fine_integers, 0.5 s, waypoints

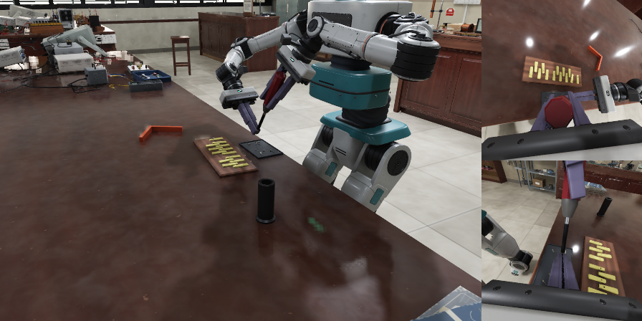R 402 -25 69, -7 78 -62, 100 8 0, 2. L 401 53 189, 38 -42 -82, 7 -87 48, 33. Base. Camera 973 1037 489, -40 -82 -40, -90 44 0
40199,-2539,6933,-16019,-17425,-7742,160,40133,5278,18947,26090,2310,4964,3336,0,0,0

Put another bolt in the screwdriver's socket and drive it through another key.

40196,-2512,6988,-16012,-17408,-7765,0,40127,5060,18562,26104,2295,4945,3,-4,9,1
